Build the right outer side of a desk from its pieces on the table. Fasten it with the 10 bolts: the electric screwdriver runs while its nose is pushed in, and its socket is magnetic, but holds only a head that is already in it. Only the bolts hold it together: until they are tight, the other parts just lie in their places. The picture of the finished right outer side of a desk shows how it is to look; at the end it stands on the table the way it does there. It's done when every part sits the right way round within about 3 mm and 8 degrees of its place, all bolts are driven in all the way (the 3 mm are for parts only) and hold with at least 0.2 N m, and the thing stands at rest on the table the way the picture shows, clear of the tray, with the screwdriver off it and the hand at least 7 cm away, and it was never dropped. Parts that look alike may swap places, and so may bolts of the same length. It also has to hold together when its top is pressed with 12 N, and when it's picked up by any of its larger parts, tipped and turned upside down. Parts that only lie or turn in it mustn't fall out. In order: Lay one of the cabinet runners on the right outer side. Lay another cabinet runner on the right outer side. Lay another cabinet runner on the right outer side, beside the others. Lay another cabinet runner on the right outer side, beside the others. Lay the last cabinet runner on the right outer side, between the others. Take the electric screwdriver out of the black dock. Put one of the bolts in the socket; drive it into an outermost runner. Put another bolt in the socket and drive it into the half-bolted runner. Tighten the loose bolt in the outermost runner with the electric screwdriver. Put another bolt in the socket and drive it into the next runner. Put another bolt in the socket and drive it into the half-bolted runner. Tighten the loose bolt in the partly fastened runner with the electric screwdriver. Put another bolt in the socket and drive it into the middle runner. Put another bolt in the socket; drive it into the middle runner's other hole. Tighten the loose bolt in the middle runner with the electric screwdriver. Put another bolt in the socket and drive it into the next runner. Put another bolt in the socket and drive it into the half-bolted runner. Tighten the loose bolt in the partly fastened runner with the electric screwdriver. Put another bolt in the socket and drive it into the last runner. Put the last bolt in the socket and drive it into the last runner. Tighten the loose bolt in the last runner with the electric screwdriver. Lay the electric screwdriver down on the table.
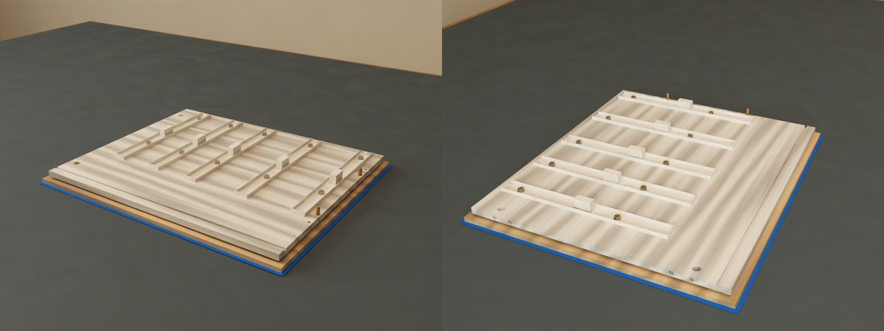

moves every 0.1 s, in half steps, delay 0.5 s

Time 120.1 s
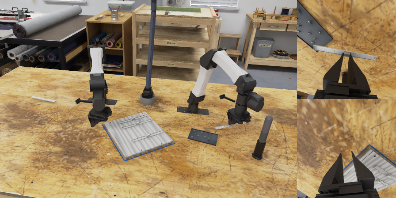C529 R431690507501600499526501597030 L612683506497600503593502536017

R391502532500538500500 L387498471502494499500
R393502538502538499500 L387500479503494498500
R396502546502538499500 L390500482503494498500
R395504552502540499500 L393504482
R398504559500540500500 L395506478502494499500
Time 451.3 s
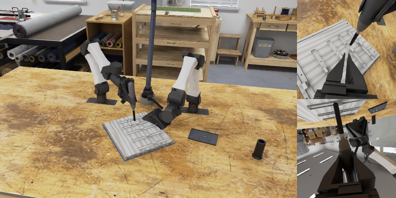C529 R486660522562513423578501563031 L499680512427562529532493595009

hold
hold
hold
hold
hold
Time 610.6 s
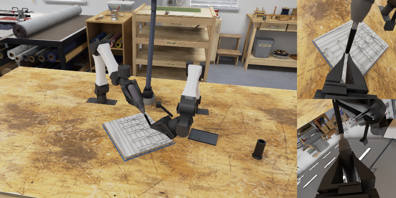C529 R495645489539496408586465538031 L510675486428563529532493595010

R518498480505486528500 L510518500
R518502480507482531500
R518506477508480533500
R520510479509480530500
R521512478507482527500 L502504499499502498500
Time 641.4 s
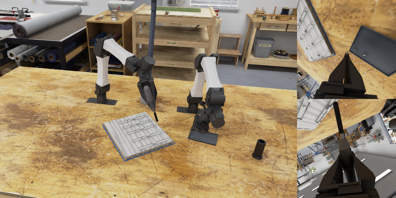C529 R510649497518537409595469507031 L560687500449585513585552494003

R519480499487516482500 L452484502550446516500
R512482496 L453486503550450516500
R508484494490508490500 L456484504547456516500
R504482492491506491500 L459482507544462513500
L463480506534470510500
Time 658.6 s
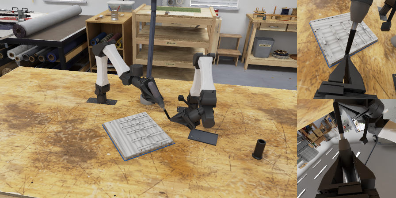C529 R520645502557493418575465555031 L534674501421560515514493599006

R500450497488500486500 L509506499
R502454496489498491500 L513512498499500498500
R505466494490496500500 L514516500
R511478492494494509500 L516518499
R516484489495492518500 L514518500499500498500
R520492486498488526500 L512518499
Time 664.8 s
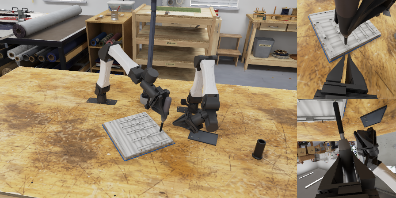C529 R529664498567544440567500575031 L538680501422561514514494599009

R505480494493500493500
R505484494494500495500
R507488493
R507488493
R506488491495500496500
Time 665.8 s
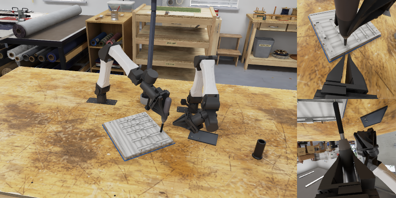C529 R529665498567543440567500575031 L538680501422561514514494599009

R479482522478500476500
R481486518481500479500
R491488511488500486500
R497488502
hold
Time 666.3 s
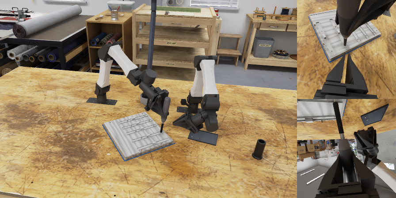C529 R528665499569538438567500574031 L538680501422561514513494599009

hold
hold
hold
hold
hold
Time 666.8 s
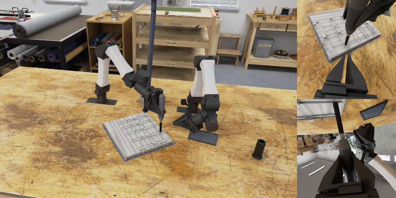C529 R525664502571526435567500574031 L538680501422561514514494599009

hold
hold
hold
hold
hold
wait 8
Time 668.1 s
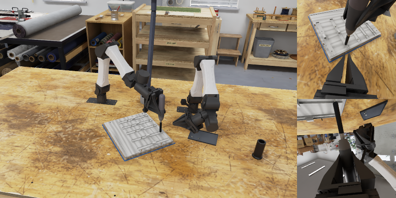C529 R525664502571526435567500574031 L538680501422561514514494599009

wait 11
R505478494495500493500
R510468490
R517464483500500500500
R525460473507500507500
R526464464511498512500
R524470461511498512500
R520478469505500507500
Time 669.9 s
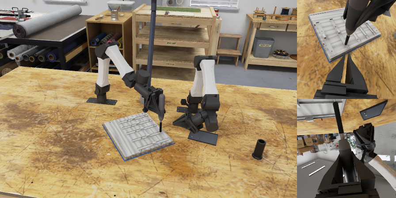C529 R525664502571526435567500574031 L538680501422561514513494599009

R520480483
hold
R513476491
hold
hold
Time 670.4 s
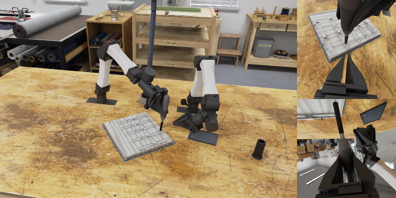C529 R528662498568541439567500574031 L538680501422561514514494599009

hold
hold
hold
hold
hold
hold
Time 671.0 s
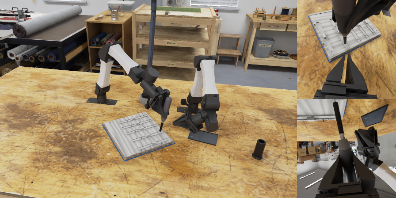C529 R529663497566545440567500574031 L538680501422561514513494599009

hold
hold
hold
hold
hold
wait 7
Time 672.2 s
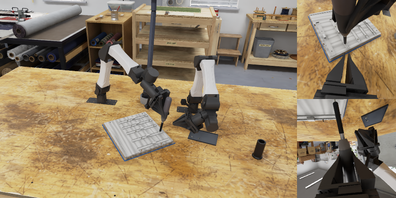C529 R529663497566545440567500574031 L538680501422561514513494599009

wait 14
R511476492
R511478495490500490500
R511482495
R510480493
R512476489
R512476489
R512476489
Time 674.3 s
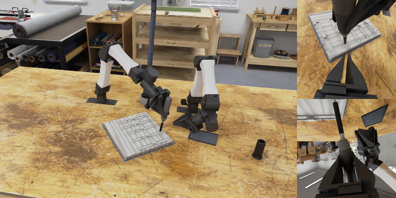C529 R529663497566545440567500574031 L538680501422561514514494599009

hold
R509474491
R505474494
R505476494
R508478494494502492500
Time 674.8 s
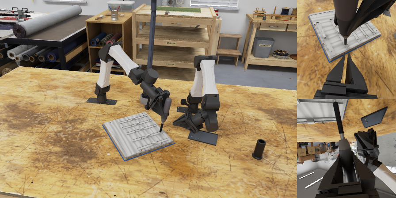C529 R529665498567544440567500574031 L538680501422561514514494599009

R510480490
R510480490
R510480490
R510480490493500493500
R512478489
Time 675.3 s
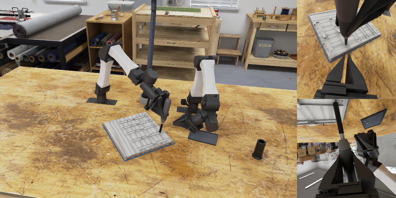C529 R529666499567545440567500575031 L538680501422561514513494599009

R510478490491500491500
R500474497484500484500
R490472507477500477500
R484474516474500474500
R483478517477500474500
R488480511483500483500
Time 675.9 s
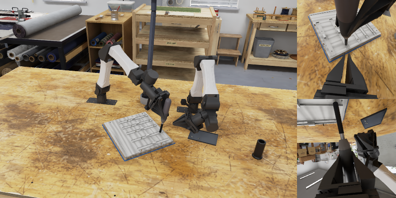C529 R529666498566545440567500574031 L538680501422561514514494599009

R498482504
hold
hold
hold
hold
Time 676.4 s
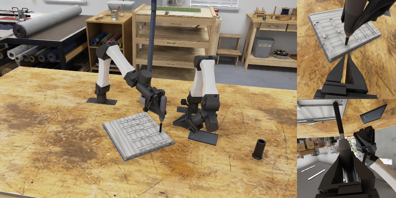C529 R525665501570530436567500574031 L538680501422561514514494599009

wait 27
R503492500498500497500
R499508506501500502500
R492528510507500507500
R484550516513500515500
R476570522519500521500
R469590526526500526500
R467596530527500528500
R469592532
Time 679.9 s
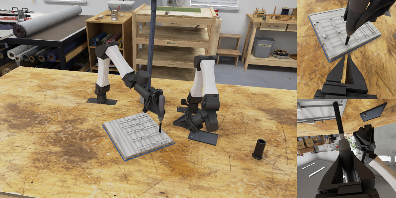C529 R525666503571527435567500574031 L538680501422561514514494599009

R467588530527500528500
hold
R470588531
hold
hold
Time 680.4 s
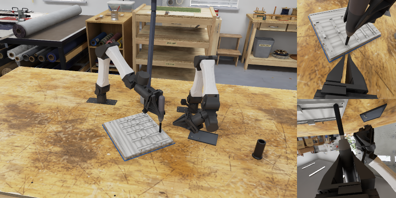C529 R524668503571528435567500574031 L538680501422561514514494599009

hold
hold
hold
hold
hold
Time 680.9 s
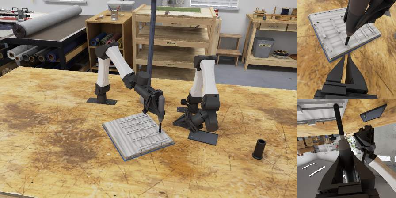C529 R524668503571528435567500574031 L538680501422561514514494599009

hold
hold
hold
hold
hold
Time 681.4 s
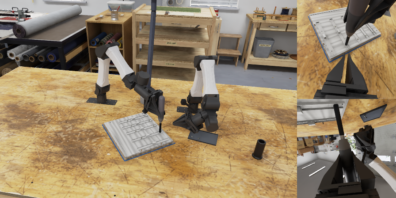C529 R524668503571528435567500574031 L538680501422561514514494599009

hold
hold
hold
hold
hold
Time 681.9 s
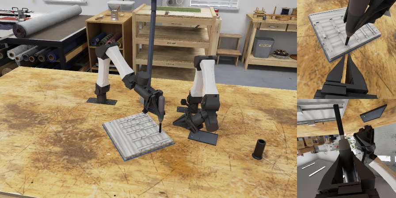C529 R524668503571528435567500574031 L538680501422561514514494599009

hold
hold
hold
hold
R476566522522502521500
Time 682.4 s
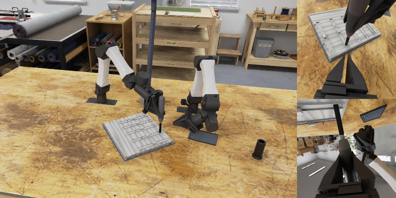C529 R524668503571528435567500574031 L538680501422561514514494599009

R488536511512502511500
R495510503506502505500
R503488498499502498500
R504482495498500497500
R504486495
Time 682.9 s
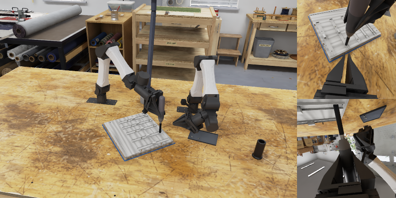C529 R525668503571528436567501574031 L538680501422561514514494599009

R505488497498500497500
hold
hold
R503488498497500495500
hold
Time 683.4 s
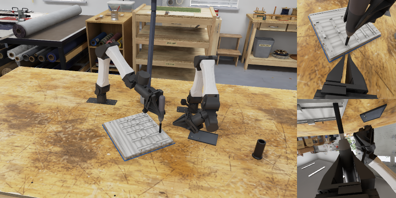C529 R525666502571527435567501574031 L538680501422561514514494599009

hold
R505488497
hold
hold
hold
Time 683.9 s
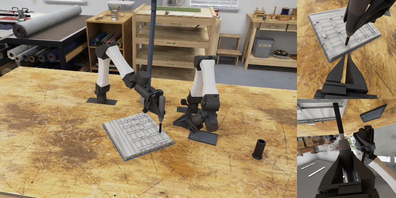C529 R525666503571528435567501574031 L538680501422561514514494599009

hold
hold
hold
hold
hold
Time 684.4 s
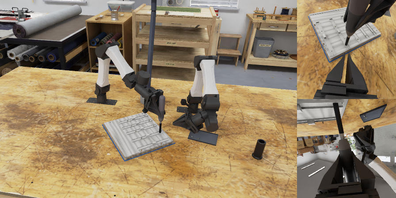C529 R525666503571528435567501574031 L538680501422561514514494599009

hold
hold
hold
hold
hold
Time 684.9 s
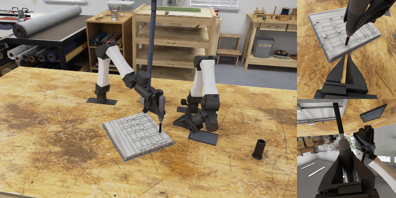C529 R525666503571528435567501574031 L538680501422561514514494599009

hold
hold
hold
hold
hold
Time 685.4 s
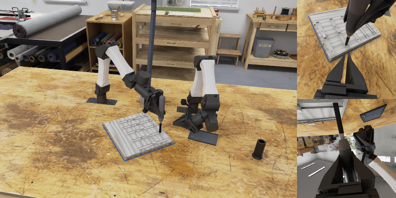C529 R525666503571528435567501574031 L538680501422561514514494599009

hold
hold
hold
hold
hold
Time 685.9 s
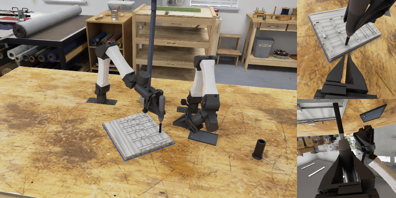C529 R525666503571528435567501574031 L538680501422561514514494599009

hold
R504480495495500493500
R507464493493500490500
R509450491490500490500 L499500498
R509444491 L488500494
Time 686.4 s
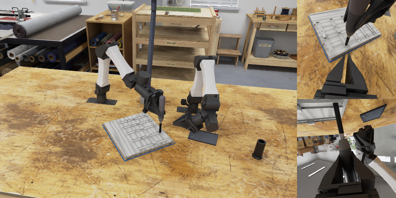C529 R525666503571528435567501574031 L538680501422561514514494599009

R509440491 L475500486500500497500
R508442490490500490500 L458502478
R506444491 L442502470
R504450492 L428502460
R496454491490504490500 L420500456
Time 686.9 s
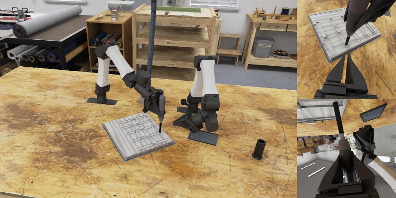C529 R525664502571527435567501574031 L538680501422561515514494599009

R479456488488508486500 L425500459
R461456483483510483500 L437500469501502502500
R439456479478514479500 L455500478
R424458478473518475500 L471500486
R411462477469520473500 L484498491
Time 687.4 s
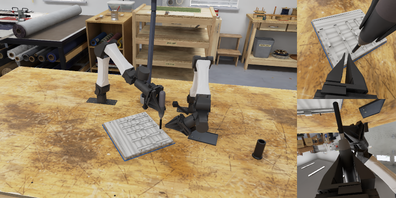C529 R524659502571527435567501574031 L526680494423562515514494599009

R412472479467520474500
R424482482468516476500
R443488484473512479500
R463488489477506484500
R481486491482504488500
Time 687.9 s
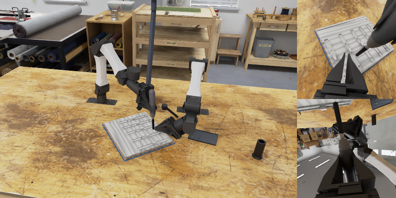C529 R510657499565515426575501566031 L514680488423562516515493599009

R494484495
R499478496
hold
hold
hold
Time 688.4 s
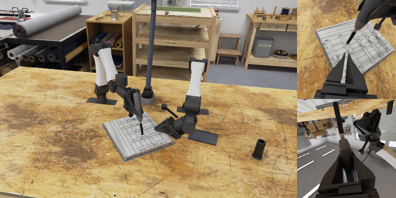C529 R496662496558500418582501558031 L514680488423562516515494599009

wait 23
R504464495
R501468494
R499472496
R499476496488500494500
R502480496489500495500
R505478497
R504478495491500494500
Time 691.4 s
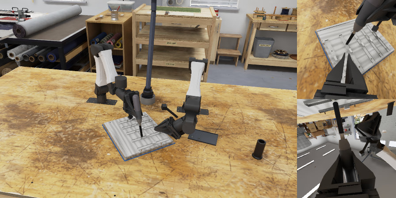C529 R495664496557500418582501557031 L514680488423562516515494599009

R502480496
R505480497
hold
R506478491496500498500
R514474478506500505500
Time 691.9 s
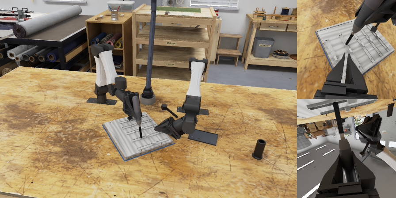C529 R495666496557500418582502557031 L514680488423562516515494599009

R522472465518500512500
R526476457524500517500
R527480459524500517500
R518480470514500510500
hold
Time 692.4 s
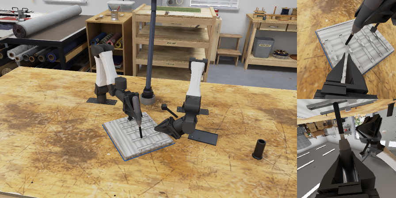C529 R495666496557500418582501557031 L514680488423562516515494599009

hold
hold
hold
hold
hold
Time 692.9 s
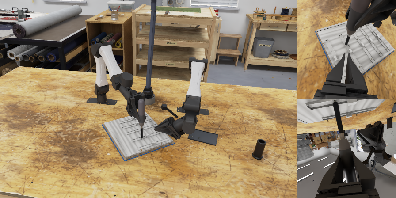C529 R499666489556526421581501558031 L514680488423562516515494599009

hold
hold
hold
hold
hold
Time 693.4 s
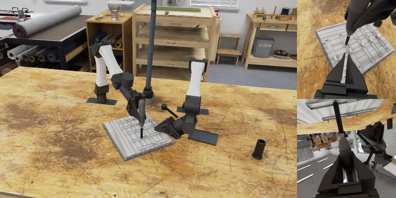C529 R499666489556527422581501558031 L514680488423562516515494599009

hold
hold
hold
hold
hold
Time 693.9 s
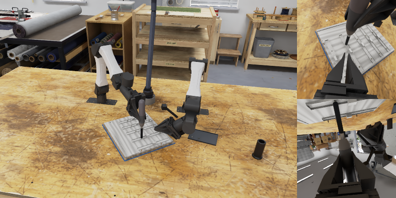C529 R499666489556527422581501558031 L514680488423562516515494599009

hold
hold
hold
hold
hold
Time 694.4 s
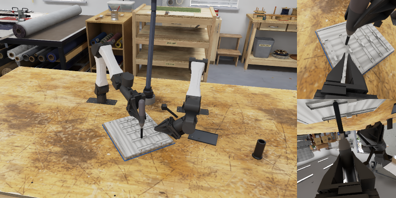C529 R499666489556527422581501558031 L514680488423562516515494599009

hold
hold
hold
hold
hold
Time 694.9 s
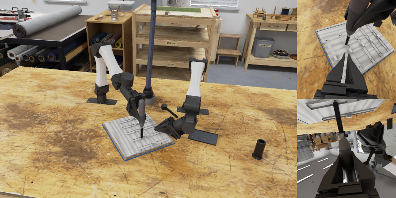C529 R499666489556527422581501558031 L514680488423562516515494599009

hold
hold
hold
hold
hold
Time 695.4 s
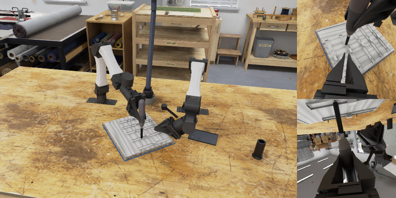C529 R499666489556527422581501558031 L514680488423562516515494599009

hold
hold
hold
R504484492 L500500500
R502498496499500498500 L506502498496502498500
